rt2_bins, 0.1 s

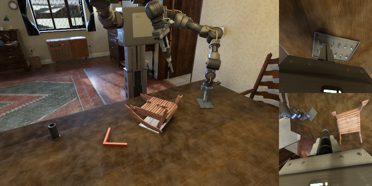R 499 -49 461, 4 35 -93, 51 -81 -29, 31. L 500 349 23, 0 0 -100, 88 -47 0, 2. Base. Camera 1287 -552 657, -81 34 -47, 40 92 -2

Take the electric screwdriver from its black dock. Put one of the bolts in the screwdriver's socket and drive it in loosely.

0 128 128 128 128 128 128 255 128 128 128 128 128 128 255 128 128 128
